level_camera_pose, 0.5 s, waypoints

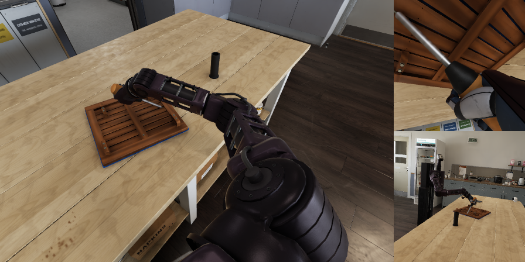R -262 425 561, -50 12 86, -46 80 -38, 0, tips 30 51 88, 16 28 66, 4 25 65, -7 22 62, -18 23 63. Base. Head -51 50. Camera 1301, 0 77 64, 100 0 0
R435606390450512586454580462000t500500500i500500500m500500500r500500500l500500500 B500500500 E500500

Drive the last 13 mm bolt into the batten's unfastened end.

R435607391450512586454580462000t498510495i500508477m500513483r499513481l499512474
